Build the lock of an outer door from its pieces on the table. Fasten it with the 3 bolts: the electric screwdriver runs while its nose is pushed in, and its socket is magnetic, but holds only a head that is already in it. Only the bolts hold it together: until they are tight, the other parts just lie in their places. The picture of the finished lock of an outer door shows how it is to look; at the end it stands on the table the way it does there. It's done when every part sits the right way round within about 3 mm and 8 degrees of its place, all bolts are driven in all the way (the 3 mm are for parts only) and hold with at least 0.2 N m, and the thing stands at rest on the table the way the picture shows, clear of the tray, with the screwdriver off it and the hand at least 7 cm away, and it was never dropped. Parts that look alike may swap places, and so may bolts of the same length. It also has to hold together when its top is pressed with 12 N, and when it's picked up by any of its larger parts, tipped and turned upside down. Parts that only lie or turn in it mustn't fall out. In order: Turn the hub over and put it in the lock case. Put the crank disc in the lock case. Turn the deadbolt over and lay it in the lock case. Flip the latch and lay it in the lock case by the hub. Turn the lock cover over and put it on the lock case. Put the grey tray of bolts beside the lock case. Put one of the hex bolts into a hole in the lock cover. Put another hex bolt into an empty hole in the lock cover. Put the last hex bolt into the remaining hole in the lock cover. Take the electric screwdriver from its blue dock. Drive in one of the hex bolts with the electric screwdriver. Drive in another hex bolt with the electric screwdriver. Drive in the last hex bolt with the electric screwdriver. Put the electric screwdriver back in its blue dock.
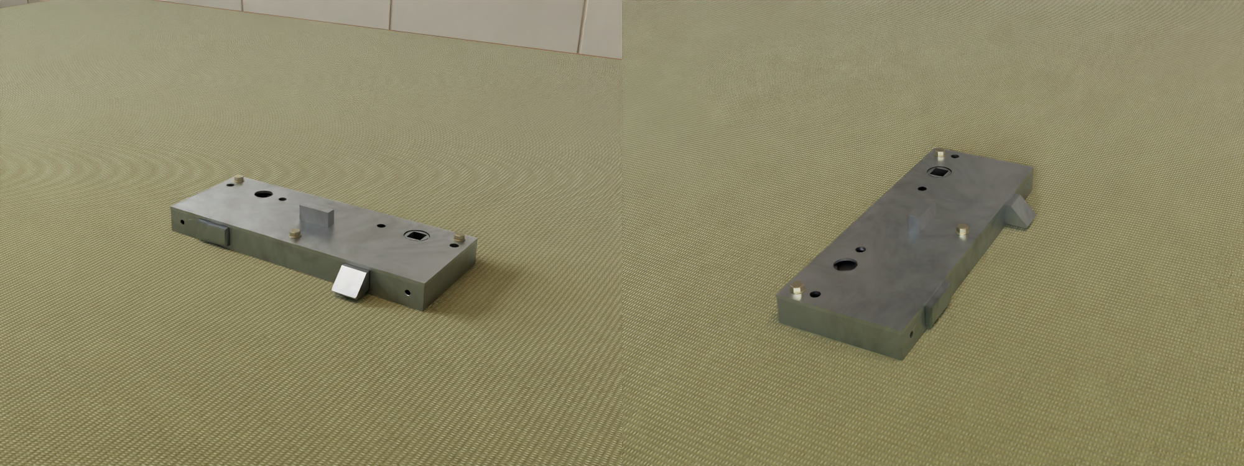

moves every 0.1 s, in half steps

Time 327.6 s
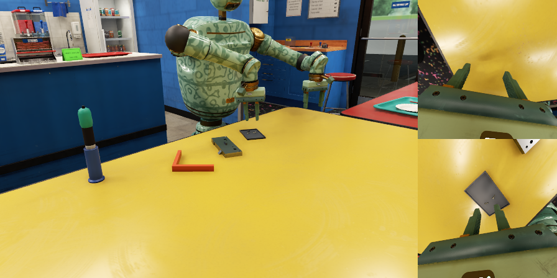C519 R544583538510599506406508534030e474501514 L628587600499600501404500473074e633541671

R498484506518578492500e468490500
R498486506522578492500
R500488506524576492500
R500490506526574494500
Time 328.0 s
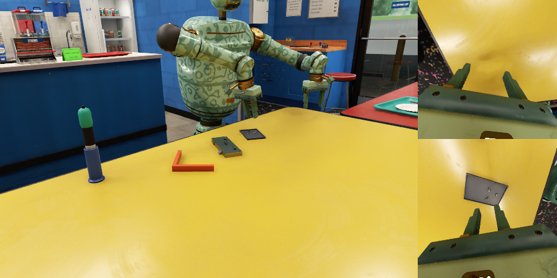C519 R543580539522597512441503580030e467500514 L628587600499600501404500473074e633541671

R500492506526574494500
R498494508530574496500
R496496508532572496500e468504504
R498498506534572498500
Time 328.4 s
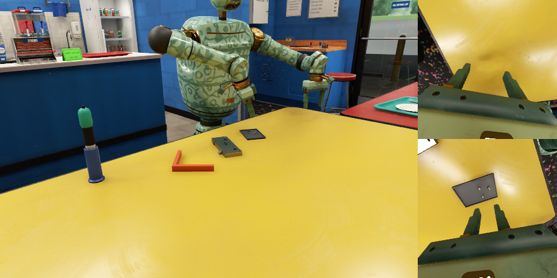C519 R543579541533593518491484598030e460501514 L628587600499600501404500473074e633541671

R500498506536572500500
R498500508538570500500
R498502506540568500500
R496504506542568502500
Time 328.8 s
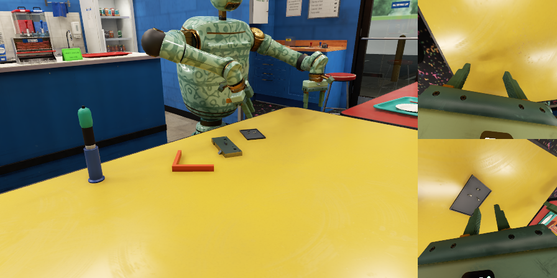C519 R543579543544587523540458582030e454504515 L628587600499600501404500473074e633541671

R498504506544566502500
R498506506546564502500
R498506504548564504500e478510506
R498508506550562506500
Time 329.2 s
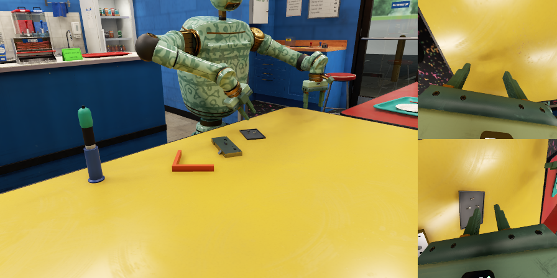C519 R543580544554579528571439536030e448507517 L628587600499600501404500473074e633541671

R498510506550560506500
R498514506552558508500
R496514506554558508500
R498516506556556508500
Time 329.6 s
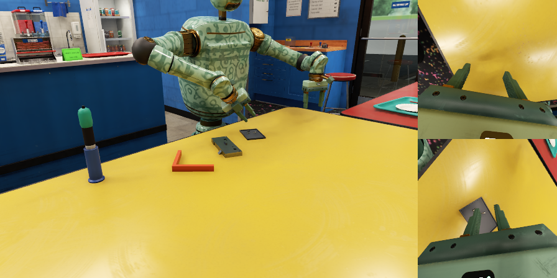C519 R543582546563571531578441478030e444511518 L628587600499600501404500473074e633541671

R498518506558554508500
R496520506560552510500
R496522506560550510500
R498526506558544510500
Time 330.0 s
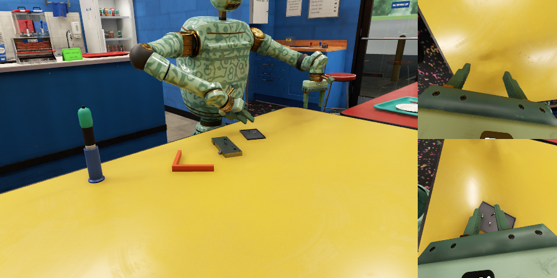C519 R543587547571561534562468429030e442516519 L628587600499600501404500473074e633541671

R498526508554540510500
R498522506542530508500
R498514502528520506500
R498508502514510502500
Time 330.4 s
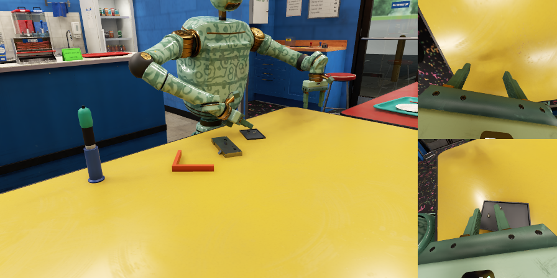C519 R543591547576555536545497411030e440523521 L628587600499600501404500473074e633541671

hold
hold
R500498500
hold
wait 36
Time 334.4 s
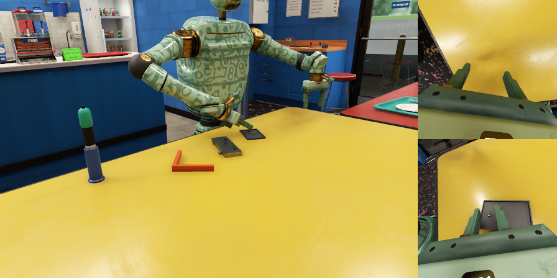C519 R542592547576554536543499410030e439524522 L628587600499600501404500473074e633541671

R500500500500500500497
R500500502500502500500
R500502502500504500497
R500504500500506500500
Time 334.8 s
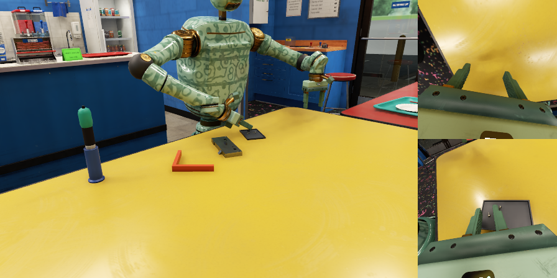C519 R543592547577554534542499409024e439524522 L628587600499600501404500473074e633541671

R500508500500508500497
R500508500500506500500
R500506502500504500497
R500506500
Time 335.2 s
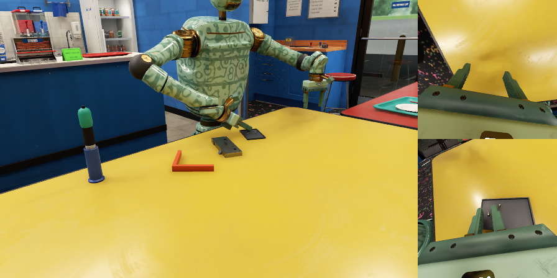C519 R543594547578554532538499407018e440524522 L628587600499600501404500473074e633541671

R500508500500500500497
R500510500
R500508500500500500497
R498506500
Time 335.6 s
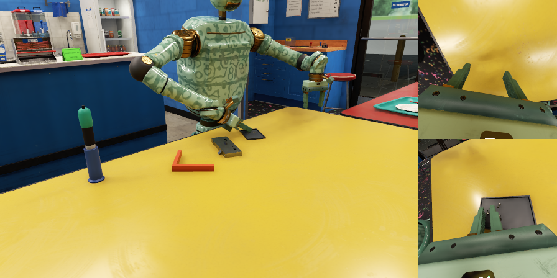C519 R543595547578554532538499408012e440526522 L628587600499600501404500473074e633541671

R498500500
hold
hold
hold
R500500502500500500503
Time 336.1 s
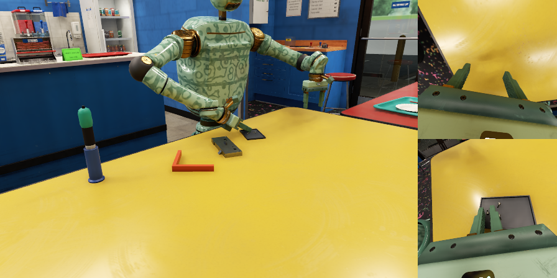C519 R543595547578554532538499407012e440526522 L628587600499600501404500473074e633541671

R500500500500500500503
R500500500500500500497
hold
R500500500500500500497
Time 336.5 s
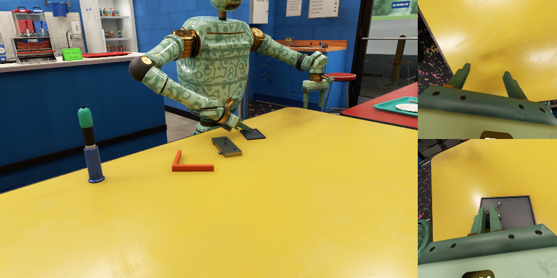C519 R543595547578554532538499407011e439526522 L628587600499600501404500473074e633541671

hold
R500500502500500500497
hold
hold
hold
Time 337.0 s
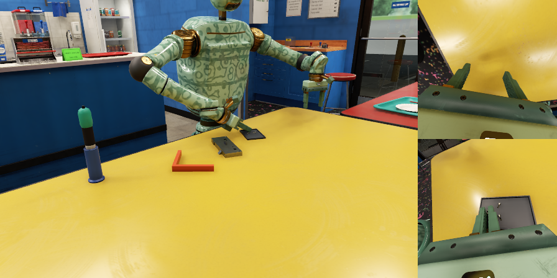C519 R543595547578553532538499407006e440526522 L628587600499600501404500473074e633541671

hold
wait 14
R498496500
R498490500
R498480496492494500500
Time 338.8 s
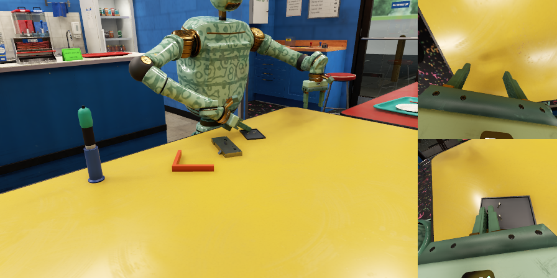C519 R543595547578554532538499408006e439526522 L628587600499600501404500473074e633541671

R498468488482488498500
R496462482470476496500
R496460476458464494500
R494462470448456492500
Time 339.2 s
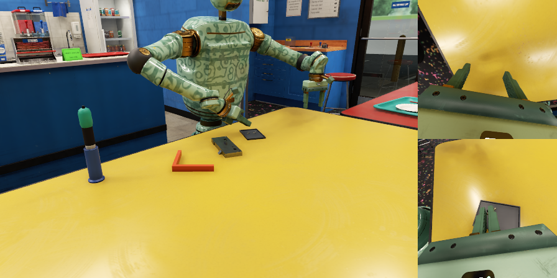C519 R542587544574558533553479417006e439518521 L628587600499600501404500473074e633541671

R494466466444450490500
R492470464442446490500
R492474462444444490500
R490476462446444490500
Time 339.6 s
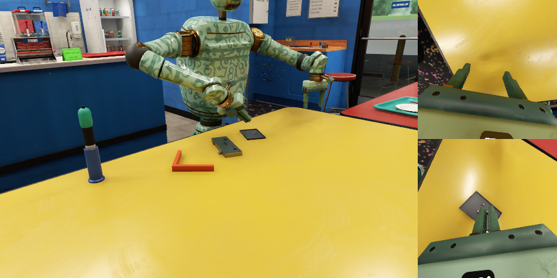C519 R540581536566567533574447459006e438515521 L628587600499600501404500473074e633541671

R490478464448442490500
R490480464450440490500e510486494
R490484464452438490500
R490486464454436490500
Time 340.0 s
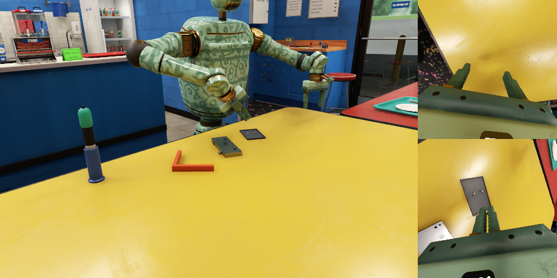C519 R537578528557575534575436516006e439512520 L628587600499600501404500473074e633541671

R488490464456436490500
R488492464458434490500
R490494464460432490500
R492496464462432490500
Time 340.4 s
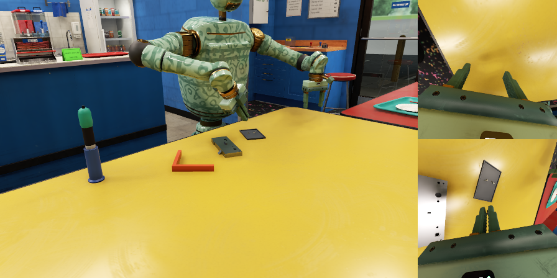C519 R534576520546582534550444567006e442512519 L628587600500600501404500473074e633541671

R490498464464430490500
R490498464466428492500e526496492
R490500464468428492500
R492502464470428490500
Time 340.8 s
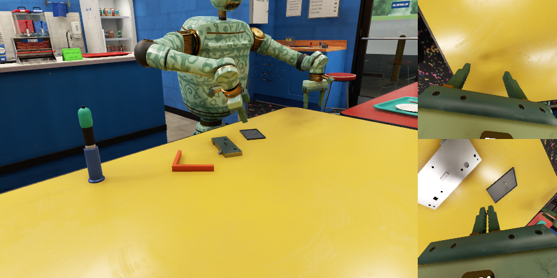C519 R532576511534588534503463593006e448512517 L628587600500600501404500473074e633541671

R490508464472426492500
R490506464474426492500
R490508464478426492500
R490510464480424492500e534504492
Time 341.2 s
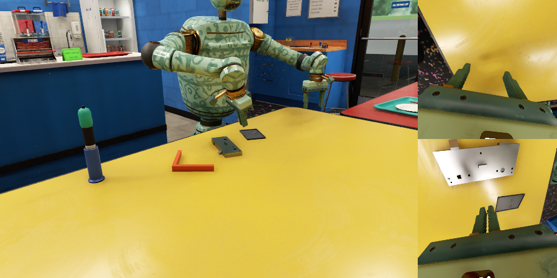C519 R530578503521592532451482585006e454514516 L628587600499600501404500473074e633541671

R490514462482424492500
R490516462484422492500
R490518462486422492500
R490520462488422494500
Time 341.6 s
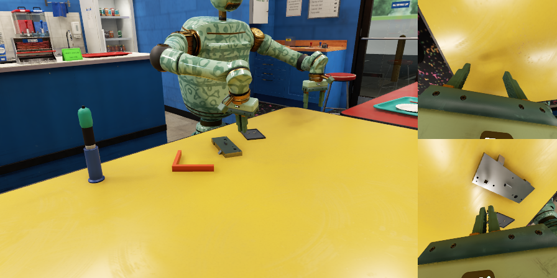C519 R529581494509595530411494545006e462517514 L628587600500600501404500473074e633541671

R488524462490422494500
R488528464494424494500
R490530468496430496500
R492528474498442498500e538512502
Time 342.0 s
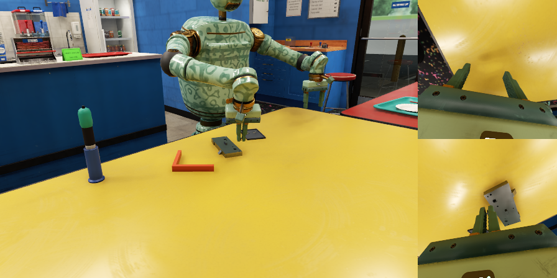C519 R527587487497596528400499492006e471521514 L628587600500600501404500473074e633541671

R496522482498460498500
R498512488498478498500
hold
R498500500
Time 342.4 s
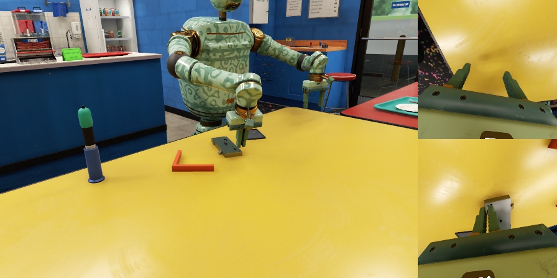C519 R527590484492596526404500472006e475523515 L628587600499600501404500473074e633541671

hold
hold
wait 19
R500500500
R500502500
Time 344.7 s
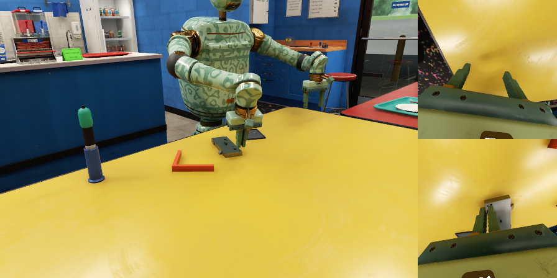C519 R527590484492596526404500472006e475523515 L628587600499600501404500473074e633541671

R498504500498498498500
R498506502
R498508502498500498500
R498510502498500498500
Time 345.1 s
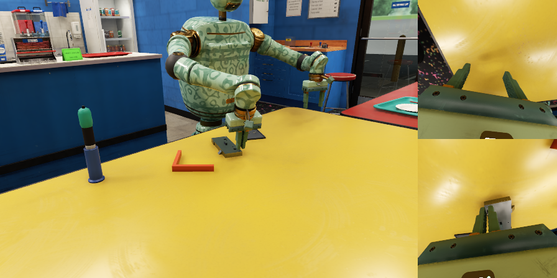C519 R527592484493597524404501472006e474523515 L628587600499600501404500473074e633541671

R498510500498500498500
R498508500498500498500
R500508500
R500510500
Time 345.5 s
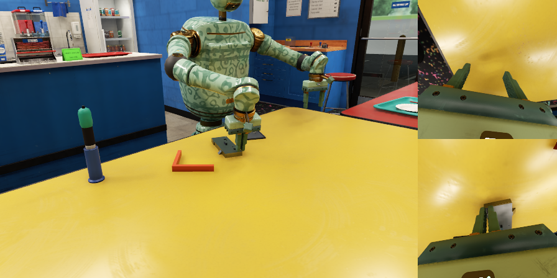C519 R526594484494597524404501472006e473525515 L628587600499600501404500473074e633541671

R500510500
R500508500
R500506500
R500498500
